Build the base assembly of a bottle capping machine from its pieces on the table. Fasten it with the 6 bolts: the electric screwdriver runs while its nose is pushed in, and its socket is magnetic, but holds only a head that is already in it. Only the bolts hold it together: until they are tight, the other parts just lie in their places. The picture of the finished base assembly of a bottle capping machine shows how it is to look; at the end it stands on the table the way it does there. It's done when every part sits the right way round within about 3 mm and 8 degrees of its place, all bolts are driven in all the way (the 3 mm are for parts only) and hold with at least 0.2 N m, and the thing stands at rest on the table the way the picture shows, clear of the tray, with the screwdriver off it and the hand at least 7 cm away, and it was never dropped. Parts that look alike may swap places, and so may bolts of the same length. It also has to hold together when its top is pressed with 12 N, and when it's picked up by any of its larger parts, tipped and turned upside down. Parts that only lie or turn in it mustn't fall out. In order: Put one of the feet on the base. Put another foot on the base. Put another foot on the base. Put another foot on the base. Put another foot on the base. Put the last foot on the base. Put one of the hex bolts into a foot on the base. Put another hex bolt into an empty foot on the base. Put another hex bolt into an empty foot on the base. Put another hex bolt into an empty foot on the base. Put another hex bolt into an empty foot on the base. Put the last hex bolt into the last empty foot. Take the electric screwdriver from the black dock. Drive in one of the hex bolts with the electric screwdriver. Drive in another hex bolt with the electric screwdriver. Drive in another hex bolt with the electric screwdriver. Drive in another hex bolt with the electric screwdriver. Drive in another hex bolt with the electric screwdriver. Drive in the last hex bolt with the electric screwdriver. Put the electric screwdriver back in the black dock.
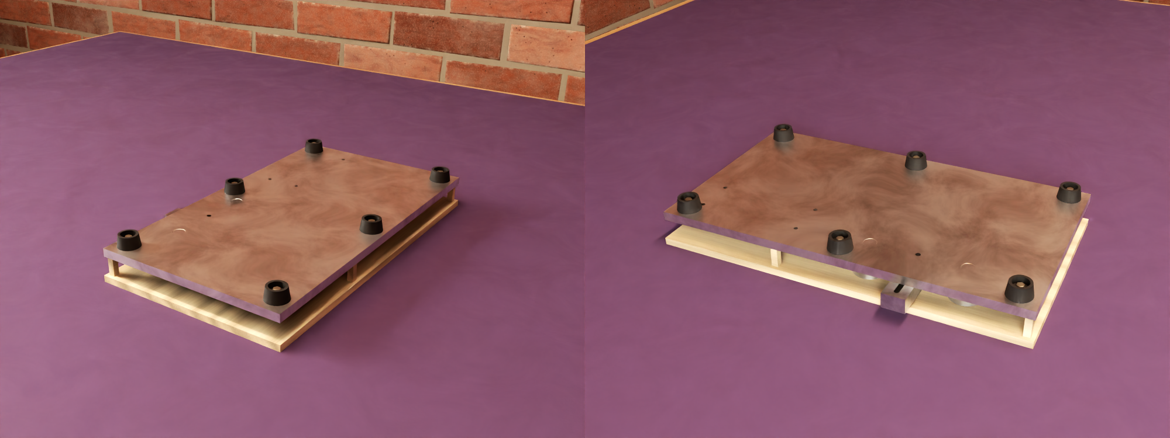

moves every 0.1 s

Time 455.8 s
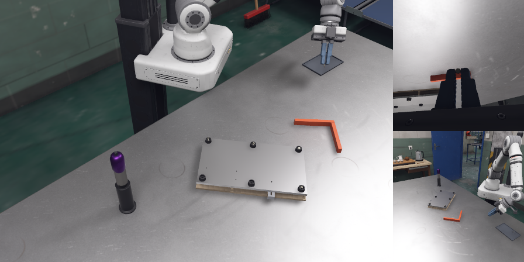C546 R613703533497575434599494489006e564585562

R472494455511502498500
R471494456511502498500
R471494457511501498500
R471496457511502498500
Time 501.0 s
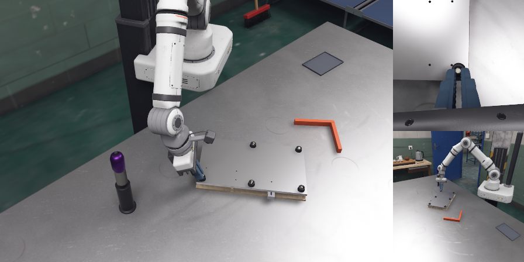C546 R506715419533594495493497400006e490593478

hold
hold
hold
hold
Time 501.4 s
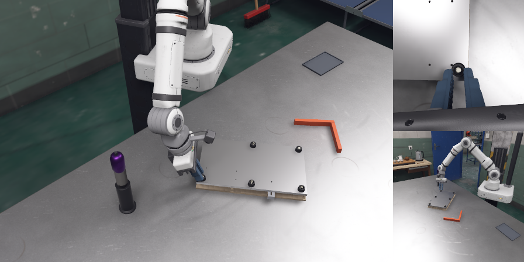C546 R506715419533594494493497400013e490593478

hold
hold
hold
hold
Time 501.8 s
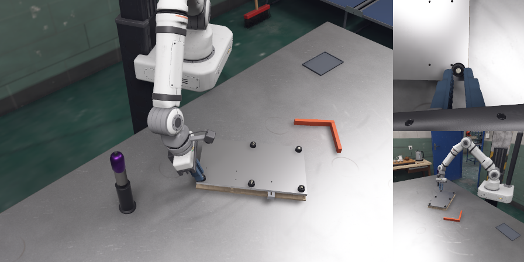C546 R506715419533594494493497400013e490593478

hold
hold
hold
hold
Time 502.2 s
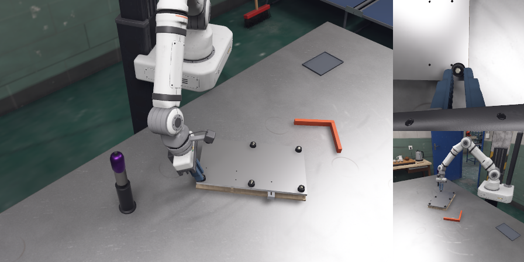C546 R506715419533594494493497400013e490593478

hold
hold
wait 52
R500498500
R500495501500500500540
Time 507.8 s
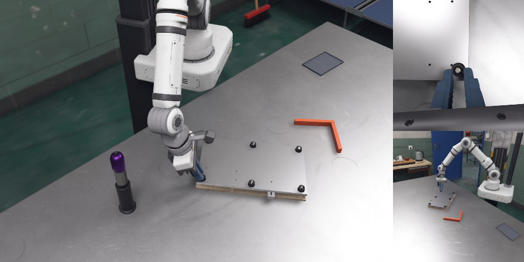C546 R506714419533594494493497400013e490593478

R500486501500500500540
R499475500500500500540
R497462498500501501540
R494454497500502501500
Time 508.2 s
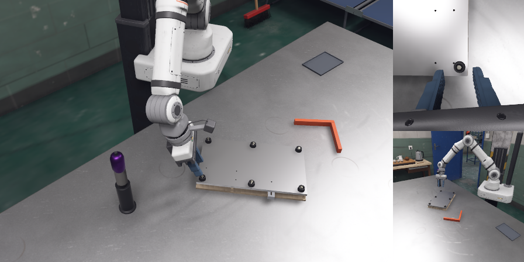C546 R505703419532595494492496400041e490589483

R489450495500504502500
R483450493501505503500
R477451491501507505500
R473453490501509506500
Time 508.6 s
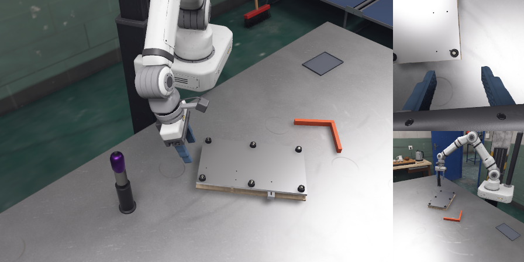C546 R498683416527596492484496401058e490581491

R468458489501511507500
R464464488501512508500
R460470486502514509500
R457475486502515510500
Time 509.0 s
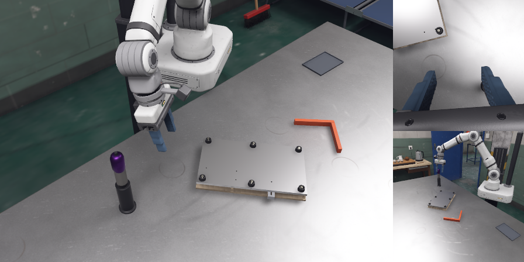C546 R484669411514599490467496406058e487579495

R453481484503515510500
R452486483503515510500
R453491483504515509500
R458495485504514508500
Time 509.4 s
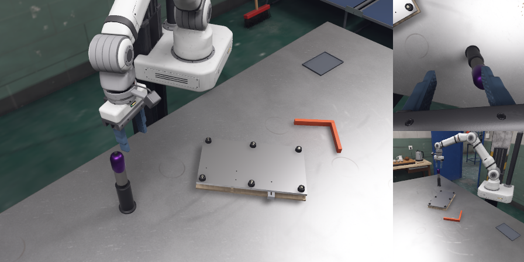C546 R466664404500600494449495414058e482583491

R467500488503511506500
R478503491502507505500
R487504495501504503500
R493503497501502502500
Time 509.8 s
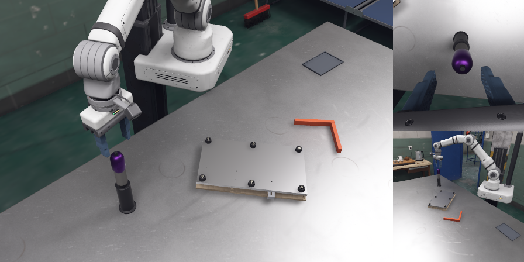C546 R458665400494600497441494420058e479588486

R496501498500501501500
hold
R500500500
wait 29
R500501500
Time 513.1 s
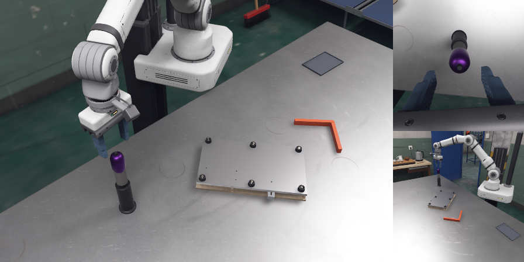C546 R457666400493600497441493420058e479589485

R500503500
R500508499
R501516498
R501525498
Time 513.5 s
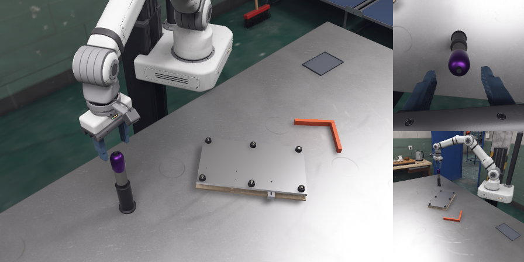C546 R457668400493600497441493420058e479589484

R501532499
R500534500
R500533500
R500527500
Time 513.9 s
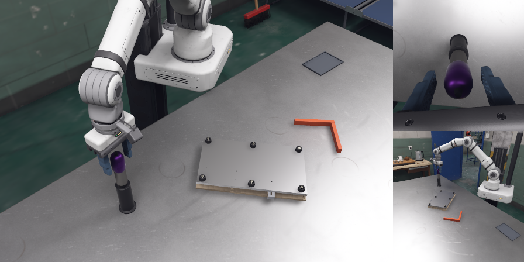C546 R457680399493600497441494420058e478593481

R500520500
R500513500
R500508500
R500504500500500500460
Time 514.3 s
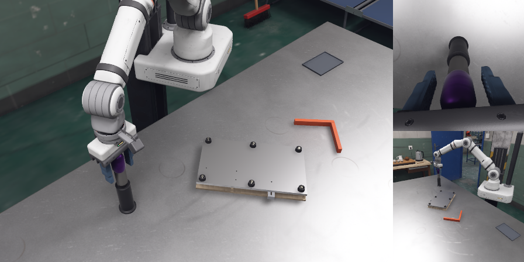C546 R457688399493600497441494420058e477595480

R500501500500500500460
R500500500500500500460
R500500500500500500460
R500500500500500500460
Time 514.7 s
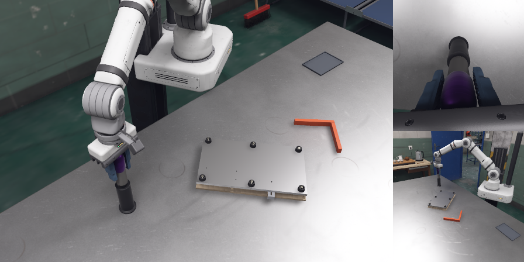C546 R457689399493600497441494420034e477595480

R500500500500500500466
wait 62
R500499500
R500496500
R500488500
R499475500
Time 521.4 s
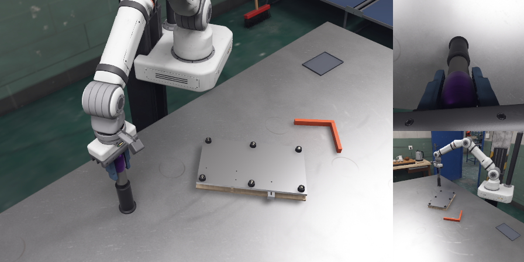C546 R457687399493600497441494420034e477594480

R499461501
R500451501
R502446501
R504446502
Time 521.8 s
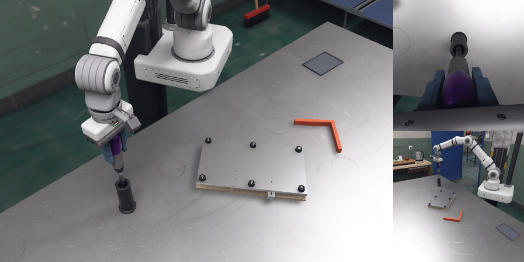C546 R457670399493600497441494420034e479590484

R509452504
R519463507
R532477510
R544491513
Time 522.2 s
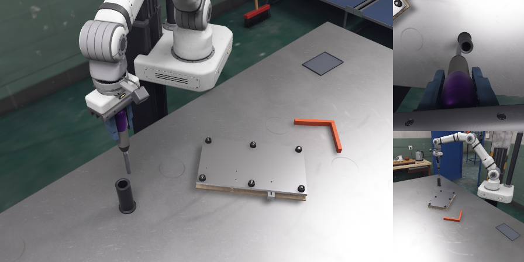C546 R464655402493600497441493420034e483584489

R551500514
R554506514
R554509514
R554512516
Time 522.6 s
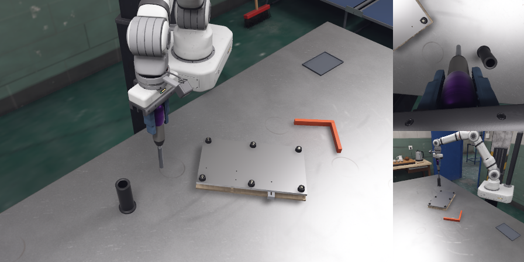C546 R485657407493600497441493420034e492578496

R552515516
R549520515
R544524513
R535526511
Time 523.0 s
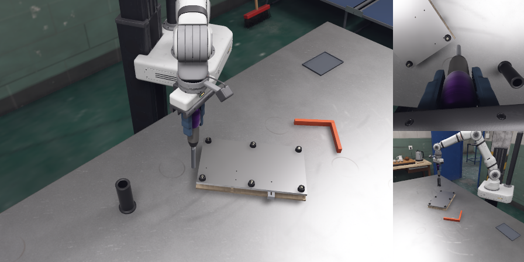C546 R505665413493600497441494420034e499576499

R525525508
R513521504
R506515502
R501509501
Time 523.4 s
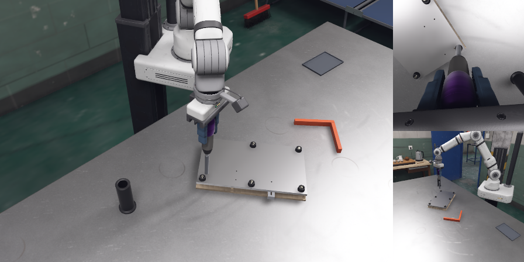C546 R512673415493600497441494420034e502576498

R500504501
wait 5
R500499500
hold
hold
hold
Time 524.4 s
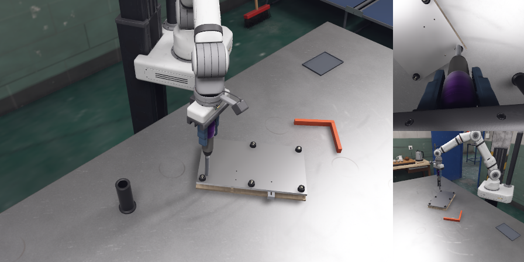C546 R512675416494600497441494420034e502577497

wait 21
R498500501
R496502503
R492503505499500499500
R490504506499500498500
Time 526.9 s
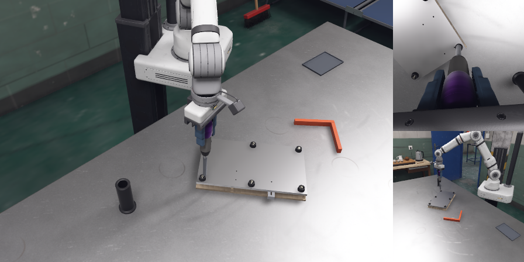C546 R510676417494600496441494420034e502576498

R490504505499500497500
R494504504499500498500
R497502502
hold
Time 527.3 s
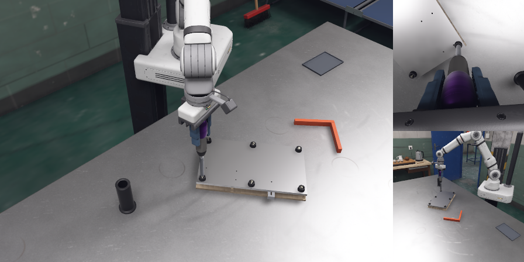C546 R508678418497600495440494420034e500576499

hold
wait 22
R501499500
R502499499501500501500
R502500499
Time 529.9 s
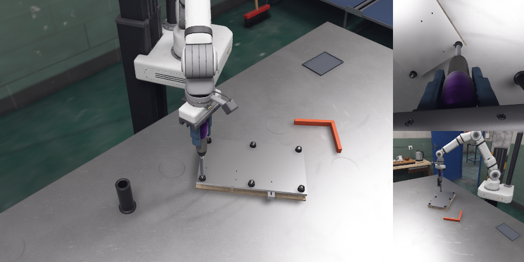C546 R508678418496600496441494420034e500576499

R501502500
R499503500
R499502500
R500501500
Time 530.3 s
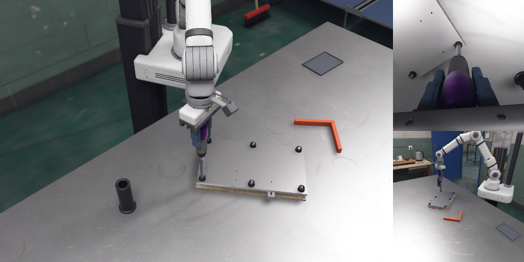C546 R508679418496600496441494420034e500576498

hold
hold
R500501500
hold
